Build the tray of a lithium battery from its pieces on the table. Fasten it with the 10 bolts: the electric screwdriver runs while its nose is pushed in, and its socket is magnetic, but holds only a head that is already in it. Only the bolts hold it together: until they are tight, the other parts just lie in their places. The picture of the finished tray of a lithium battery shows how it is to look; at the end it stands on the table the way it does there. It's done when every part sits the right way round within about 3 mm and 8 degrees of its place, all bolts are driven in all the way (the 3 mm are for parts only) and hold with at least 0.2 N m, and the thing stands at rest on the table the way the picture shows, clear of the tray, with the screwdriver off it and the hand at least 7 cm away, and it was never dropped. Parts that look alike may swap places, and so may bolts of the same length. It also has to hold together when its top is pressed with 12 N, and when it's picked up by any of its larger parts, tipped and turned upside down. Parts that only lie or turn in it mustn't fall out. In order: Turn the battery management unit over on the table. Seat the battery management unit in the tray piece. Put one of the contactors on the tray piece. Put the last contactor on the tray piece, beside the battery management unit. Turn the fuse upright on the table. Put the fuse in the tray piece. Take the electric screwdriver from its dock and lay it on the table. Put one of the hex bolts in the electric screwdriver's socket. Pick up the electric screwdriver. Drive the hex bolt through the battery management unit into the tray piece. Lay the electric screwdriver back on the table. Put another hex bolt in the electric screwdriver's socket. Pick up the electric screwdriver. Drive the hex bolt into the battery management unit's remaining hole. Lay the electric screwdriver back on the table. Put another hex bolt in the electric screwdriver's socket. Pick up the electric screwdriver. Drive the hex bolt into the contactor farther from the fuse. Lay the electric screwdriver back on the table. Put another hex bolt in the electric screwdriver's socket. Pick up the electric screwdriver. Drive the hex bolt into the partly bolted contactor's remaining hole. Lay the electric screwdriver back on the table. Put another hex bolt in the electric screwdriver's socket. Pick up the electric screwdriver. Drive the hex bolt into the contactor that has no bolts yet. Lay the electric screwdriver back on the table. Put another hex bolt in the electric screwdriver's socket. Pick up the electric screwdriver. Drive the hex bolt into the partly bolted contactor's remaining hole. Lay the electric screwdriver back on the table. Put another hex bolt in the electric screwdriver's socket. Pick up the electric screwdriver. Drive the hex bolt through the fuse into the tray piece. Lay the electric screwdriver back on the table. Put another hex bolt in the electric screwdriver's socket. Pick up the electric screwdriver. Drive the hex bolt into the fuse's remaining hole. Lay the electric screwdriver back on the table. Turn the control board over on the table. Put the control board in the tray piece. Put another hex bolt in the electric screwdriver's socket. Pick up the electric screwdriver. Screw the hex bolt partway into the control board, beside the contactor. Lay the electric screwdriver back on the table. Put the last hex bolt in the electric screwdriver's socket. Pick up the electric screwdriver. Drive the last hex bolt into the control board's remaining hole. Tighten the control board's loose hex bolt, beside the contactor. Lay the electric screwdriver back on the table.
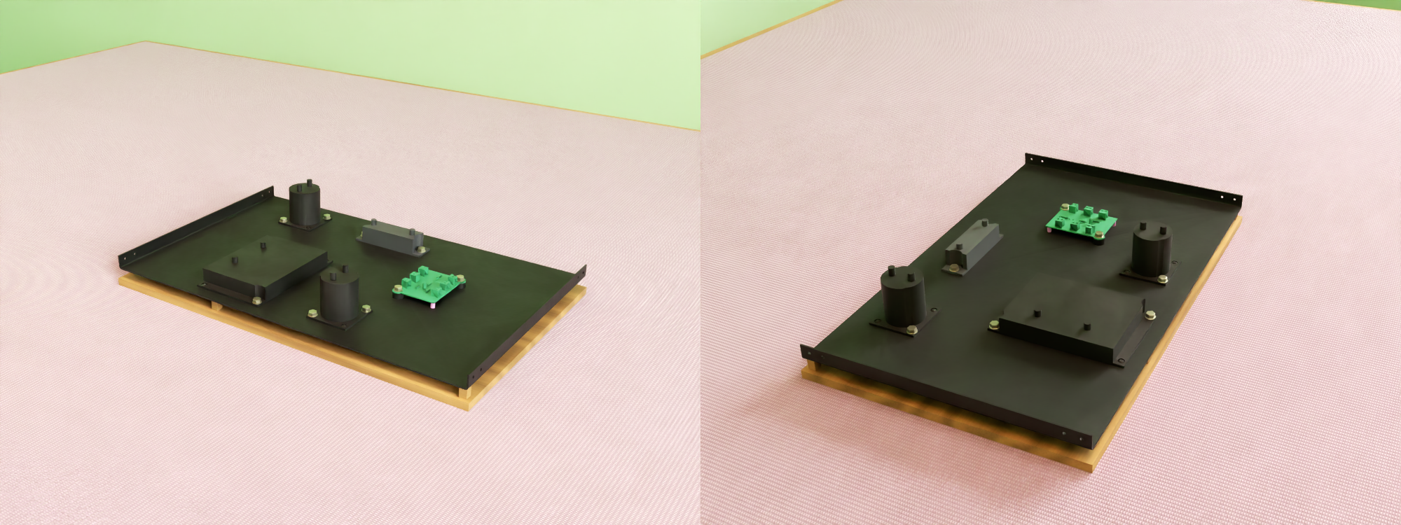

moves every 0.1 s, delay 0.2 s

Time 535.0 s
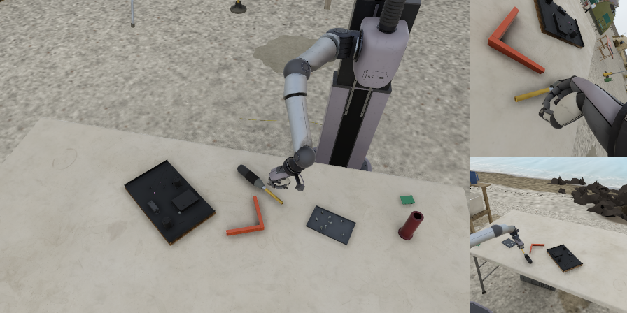C549 R539768441518598501405517528000t515534590i516545591m505537557r491534551e552687502

R500498483500476498500
R501498483500477498500
R501498483500477498500
R501499484500477498500
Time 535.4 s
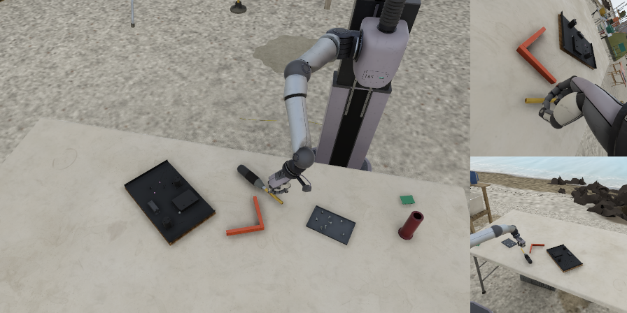C549 R538768435520598508402520496000t515534590i516545591m505537557r491534551e553688501

R500499484501476498500
R500499484501476498500
R500499484501477499500
R500499485501478499500
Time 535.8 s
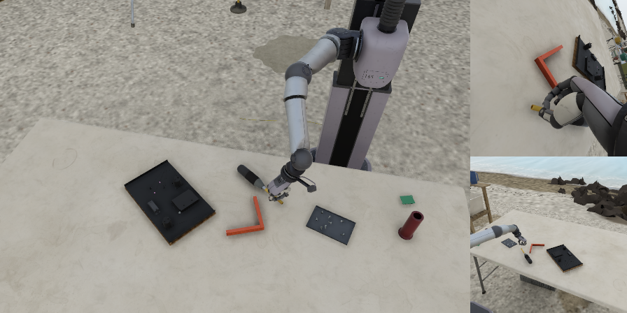C549 R538768429519597514408523469000t515534590i516545591m505537557r491534551e554690500

R500499486501480499500
R501500488501482499500
R502499491500485499500
R502499492500488499500
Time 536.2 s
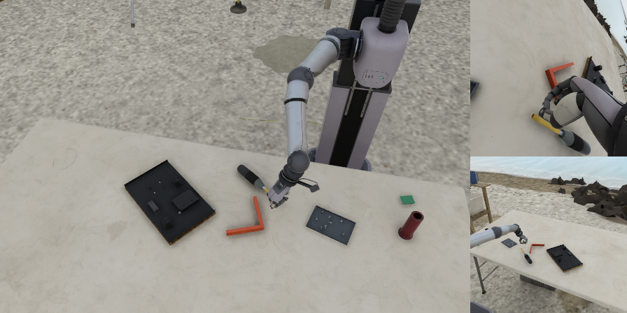C549 R537768425517597520418525448000t515534590i516545591m505537557r491534551e556694498

R501499494500491500500
R502499496500494500500
R502499498500496500500
hold
